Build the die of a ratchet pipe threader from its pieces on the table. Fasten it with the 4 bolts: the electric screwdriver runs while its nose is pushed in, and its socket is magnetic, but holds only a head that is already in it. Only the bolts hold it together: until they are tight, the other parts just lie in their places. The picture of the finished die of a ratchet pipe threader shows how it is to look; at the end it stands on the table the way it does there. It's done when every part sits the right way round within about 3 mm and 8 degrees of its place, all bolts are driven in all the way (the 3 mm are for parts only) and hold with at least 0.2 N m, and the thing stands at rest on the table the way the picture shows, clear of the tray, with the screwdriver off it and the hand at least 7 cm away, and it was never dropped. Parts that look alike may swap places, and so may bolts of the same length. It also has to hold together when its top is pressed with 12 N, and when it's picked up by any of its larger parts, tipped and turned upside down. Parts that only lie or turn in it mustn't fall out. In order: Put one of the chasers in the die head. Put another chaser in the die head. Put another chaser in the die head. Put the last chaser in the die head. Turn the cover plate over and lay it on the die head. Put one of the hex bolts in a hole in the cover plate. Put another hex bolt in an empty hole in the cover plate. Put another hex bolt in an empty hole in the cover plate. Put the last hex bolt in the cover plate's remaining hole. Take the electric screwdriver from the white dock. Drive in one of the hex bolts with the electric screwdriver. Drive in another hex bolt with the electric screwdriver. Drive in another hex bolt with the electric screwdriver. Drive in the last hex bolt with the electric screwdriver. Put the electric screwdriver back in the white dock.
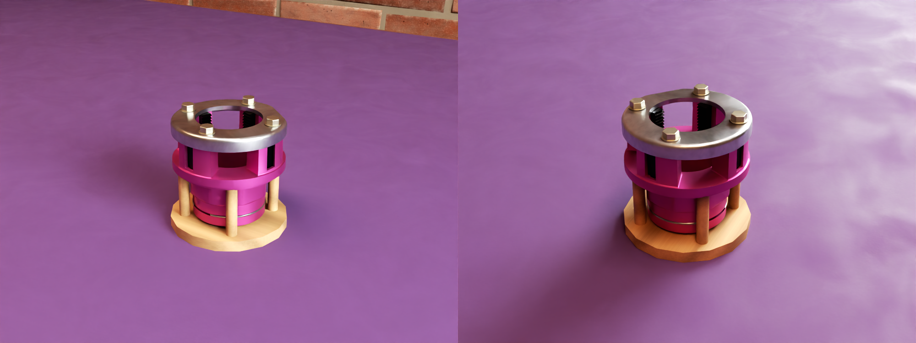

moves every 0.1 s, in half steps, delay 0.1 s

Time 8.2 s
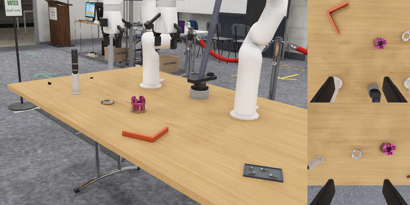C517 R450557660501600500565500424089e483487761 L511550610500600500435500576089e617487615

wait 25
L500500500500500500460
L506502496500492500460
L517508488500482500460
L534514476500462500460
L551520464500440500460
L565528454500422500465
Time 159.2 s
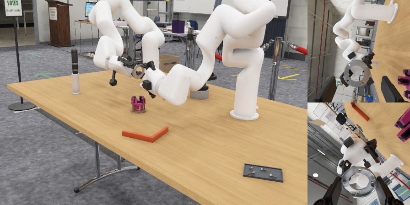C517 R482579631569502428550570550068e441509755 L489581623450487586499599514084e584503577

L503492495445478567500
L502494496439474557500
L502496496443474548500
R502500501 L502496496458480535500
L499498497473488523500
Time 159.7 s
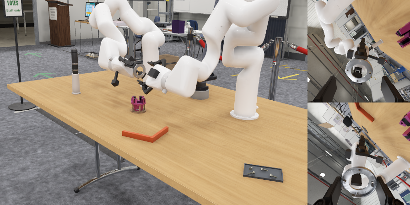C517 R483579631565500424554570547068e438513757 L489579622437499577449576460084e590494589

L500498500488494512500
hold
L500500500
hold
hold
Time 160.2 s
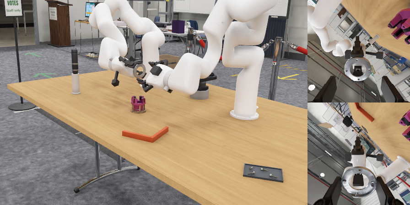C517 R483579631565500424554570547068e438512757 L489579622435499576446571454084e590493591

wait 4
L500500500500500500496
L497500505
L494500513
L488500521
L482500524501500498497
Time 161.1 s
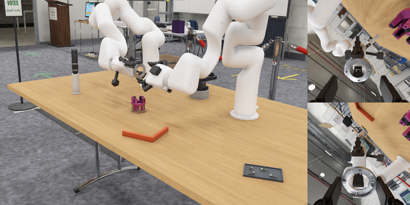C517 R483579631565500424554570547068e438512757 L489579623435499576446571454080e590493591

L482500524
L484500523
L489502514
L491500509
hold
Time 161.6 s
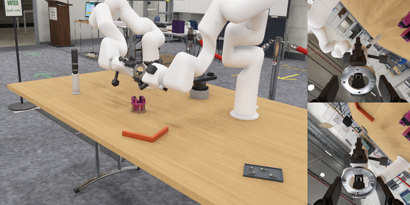C517 R483579631565500424554570547068e438512757 L484579629435499576447571455077e587494590

hold
L500500500500500500473
hold
hold
hold
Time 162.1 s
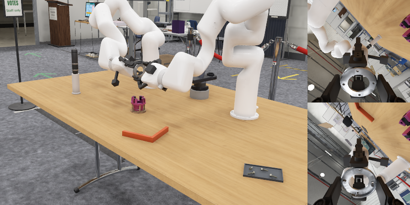C517 R483579631565500424554570547068e438512757 L484579629435499576447572455068e587494590

hold
hold
hold
hold
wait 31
R500500500498500499514
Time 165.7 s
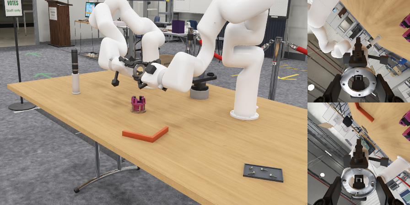C517 R483579631565500424554570547068e438512757 L484579629435499576447572455068e587494590

hold
hold
hold
hold
hold
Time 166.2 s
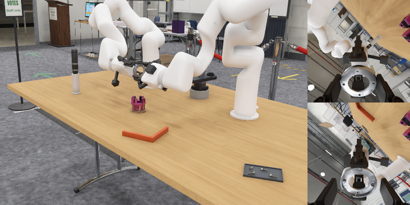C517 R483579631565499424555570546082e438513757 L484579629435499576447572455068e587494590

R496500503
R490500511
R481500522501502503500 L500500500499500497500
R466498534502504505500e532472531 L500504500497500492500
R449494546504506511468 L499508502493500483500
R433490556508512520500 L496514503486500469500
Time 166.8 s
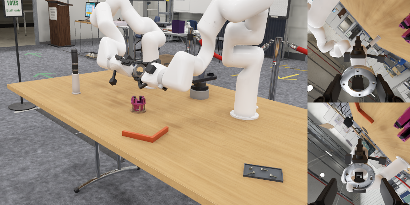C517 R479579635564501423554571546082e442510761 L484579629435502576449572454068e587493592

R426486562513516528500 L496520505481502457500
R420484564519520534500e622446559 L497526505470506448500
R418482565525524535500 L498530504458508444500
R416482564531528533500 L496530503450512447500
R410482566534530530500 L498530499443516448500
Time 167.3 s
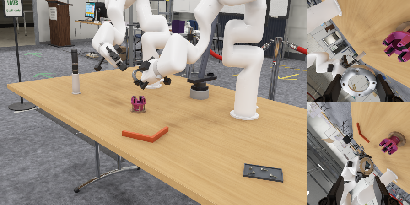C517 R459575651547527416543576549055e470496777 L483586630447542573477576439067e588487611

R414480563539530525500 L499528497438522454500
R409476565542534523500 L497526501431528460500
R414474563545534517500 L498526499429530468500e470508497
R414476563547534514500 L496524498429532477500
R413476565549538508500 L497526496434532484500
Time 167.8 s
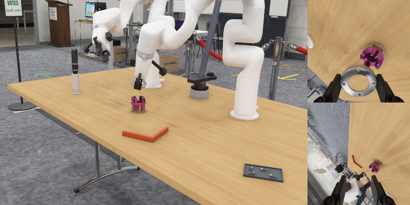C517 R435570669512565425543565563050e499494782 L483593630486590540484538409067e584488612

R412476566552540503500 L500528496445528489500
R410472567553544497500 L502524496463518493500
R413474569553546492500 L503518499479510497500
R415474570552548485500
R421474566549546481500 L502504501
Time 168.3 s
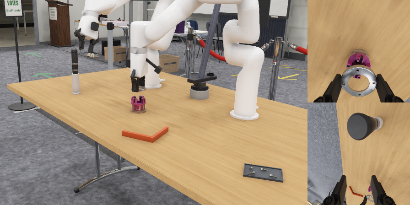C517 R412564687490592462568534565050e508488764 L482599630499600502467501406067e576491612

R430478557543542481500
R443486544533536483500
R465498527521524488500
R478502514512512493500
hold
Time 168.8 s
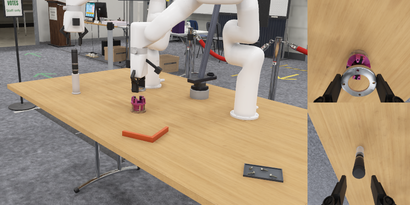C517 R395560701499600498591501542050e491485747 L483600630500600501467501406068e576491612

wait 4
R500500500
hold
hold
hold
L498504499500502496500
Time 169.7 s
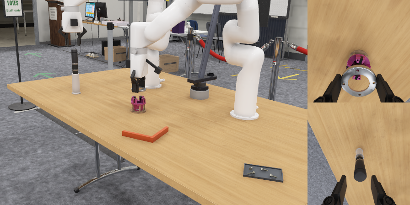C517 R395561701500600499591500542050e491485747 L483600630500600501467501406067e576491612

L498510499502502492500
L496520498503500486500
L496526500504500482500
L497524501504500482500
L496516500503500488500
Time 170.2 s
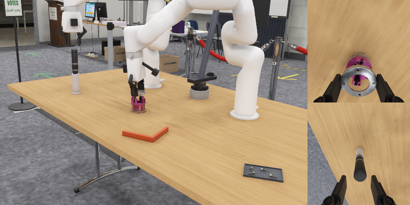C517 R395561701500600499591500542050e491485747 L482604630511599504466507406068e569495608

L496510503
L499508502
L500506500500500500500
L500506500
hold
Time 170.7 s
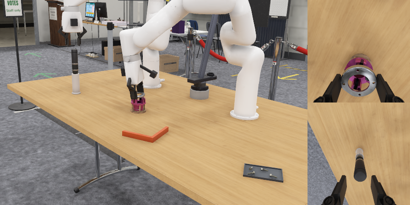C517 R395561701500600499591500542050e491485747 L481607630515599505466509406067e565498605

L500502500
L502502501
L504502502
L505502503
L506500501
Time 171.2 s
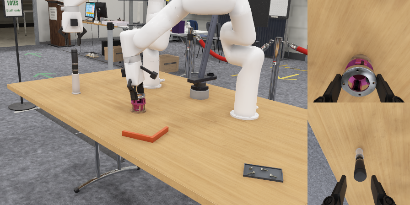C517 R395561701500600499591500542050e491485747 L482608630515599505466509406068e564498605

L506500501499500502500
L504500502497500505500
L504502502498500508500
L502504501498500508500
L502504501498500508500
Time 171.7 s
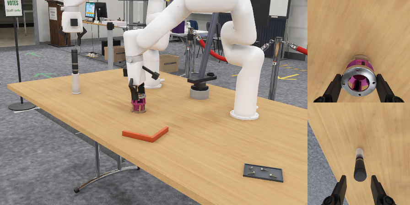C517 R395561701500600499591500542050e491485747 L483608630510599503466506406067e567496607

L502504501497500510500
L502504501497500510500
L502504501498500508500
L500504500499500506500
L500502500498500504500
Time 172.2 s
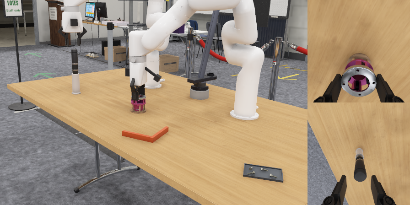C517 R395561701500600499591500542050e491485747 L483609630501600501466502406068e570494608

L500502500499500502500
L498502499
hold
hold
hold
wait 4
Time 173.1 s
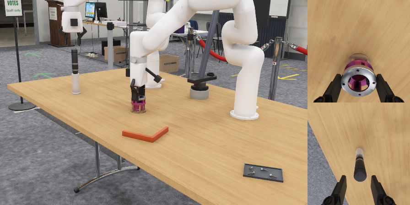C517 R395561701500600499591500542050e491485747 L483610630500600501466501406068e570494609

hold
hold
hold
L499500497499500502514
L499500497499500502512
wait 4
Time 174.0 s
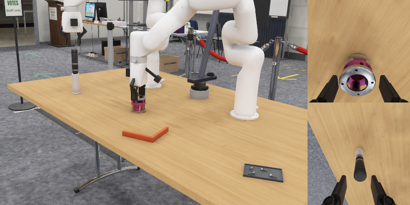C517 R395561701500600499591500542050e491485747 L482609630499600500466500406080e570494609

hold
hold
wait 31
L499494502
L499484502
L503468495500498500500
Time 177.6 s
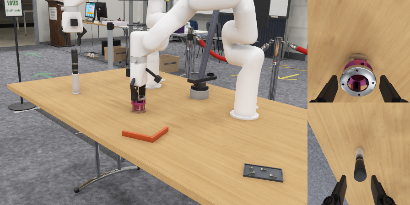C517 R395561701500600499591500542050e491485747 L483609630500600500466500406080e570494609

L510456485500492500460
L519456469500478500460
L534470452500464500460
L547484430502450501460
L554496420501442503460
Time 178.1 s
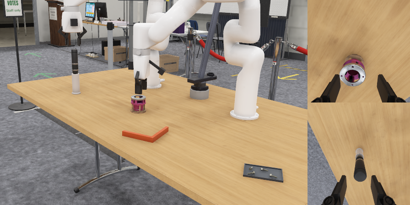C517 R395561701500600499591500542050e491485747 L487600623499600500481500402067e580489614

L558504412501438503466
L558502412501438503500
L560502409499436502500
L561504412497436501500
L560506413497438501500
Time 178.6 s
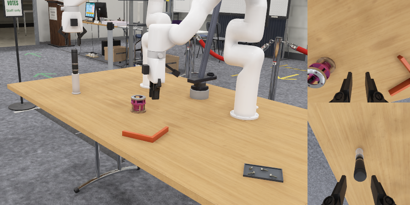C517 R395561701500600499591500542050e491485747 L502599600496600499538501408023e593486623

L557504414498438504500
L559506411498436504500
L557506414497436501500
L557506414496436500500
L558504412496436500500
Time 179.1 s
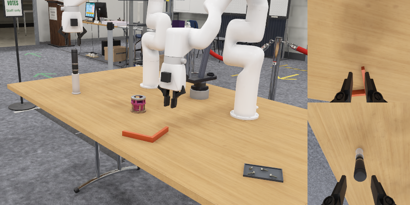C517 R395561701500600499591500542050e491485747 L520601574496600495587501451024e597485626

L558504412497438501500
L561504410497436501500
L560506413496436500500
L560506409496436498500
L560506413495442497500
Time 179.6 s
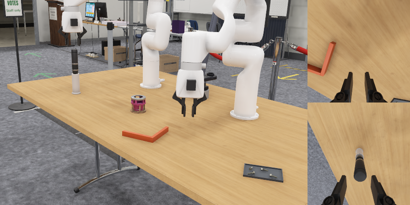C517 R395561701500600499591500542050e491485747 L534602553499600491600501503024e597485621

L561504410492446498500
L559504415488458497500
L563502411482466491500
L559504411479476488500
L556506412477482487500
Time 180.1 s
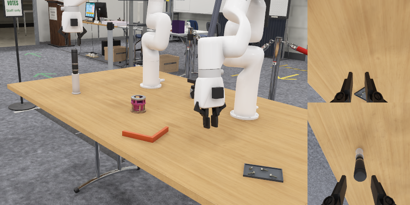C517 R395561701500600499591500542050e491485747 L551603529508598484588500547024e596486611

L558506412477484487500
L560504409477486484500
L558504412478486485500
L550504424480486486500e502516454
L539502443486490489500
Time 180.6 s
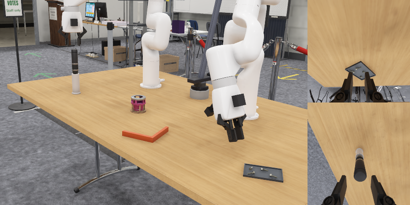C517 R395561701500600499591500542050e491485747 L568605504524591467579501561024e595490598

L525500463491494491500
L512498479494496495500
hold
hold
hold
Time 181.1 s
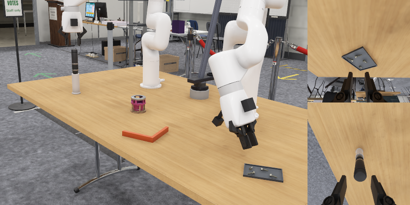C517 R395561701500600499591500542050e491485747 L574605495533587462575501566024e595492592

L500500500
hold
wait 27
L504502495496496498500
L512506488494492495500
L525510476488482488500
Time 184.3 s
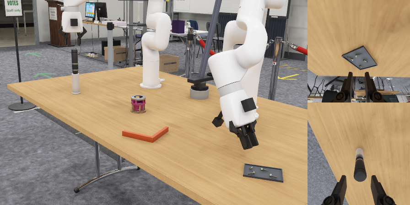C517 R395561701500600499591500542050e491485747 L575606494534585461574501567024e595492592

L535514464483474481500
L540518455479468474500
L546522451476464471500
L538526458480468473500
L527526471486476478500
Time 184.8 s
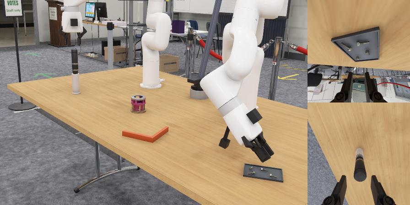C517 R395561701500600499591500542050e491485747 L585610484561569461554501584024e589499580

L516522481492484485500
L509518491
L504510495499498497500
hold
hold
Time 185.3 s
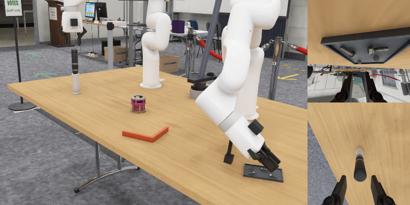C517 R395561701500600499591500542050e491485747 L588615480570562464545500589024e583507572

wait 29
L500500500500500500489
L499504502
L501510503499498502500
L501512503
L503510499
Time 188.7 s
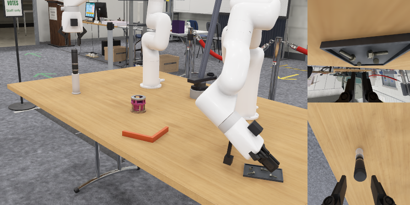C517 R395561701500600499591500542050e491485747 L588616480570562465544501590013e583508572

L499510497
L498510499
L499510502
L500508500
L502508501
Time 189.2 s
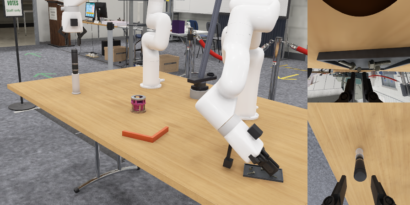C517 R395561701500600499591500542050e491485747 L588619480570562465544501590013e583509571

L502506501
L502504501
L500506500
L500504500
hold
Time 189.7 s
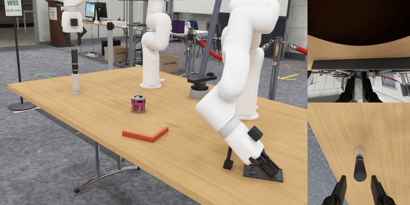C517 R395561701500600499591500542050e491485747 L589620480570562465544501590013e582510570

L500498500
hold
hold
L500500500
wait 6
L500500500500500500487
hold
L500498500
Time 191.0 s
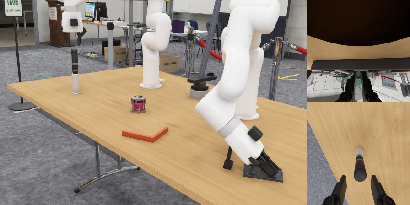C517 R395561701500600499591500542050e491485747 L589620481570562465544501590013e582510570

hold
hold
hold
hold
hold
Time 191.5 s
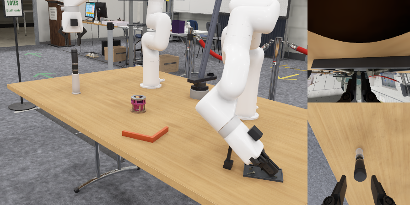C517 R395561701500600499591500542050e491485747 L589620481570562465544501590008e582510571

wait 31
L499496502
L497486501
L491476509502502501500
L482470524504502506500
L468472547506502510500
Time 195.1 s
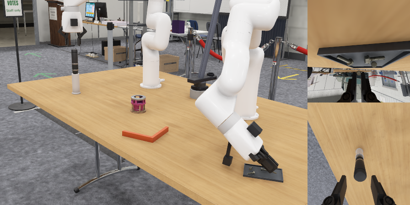C517 R395561701500600499591500542050e491485747 L587617482569563465545501589008e583508572

L457474566508502515500
L446482580510504516500
L441486585511504519500
L438492586513504520500
L442492588514504518500
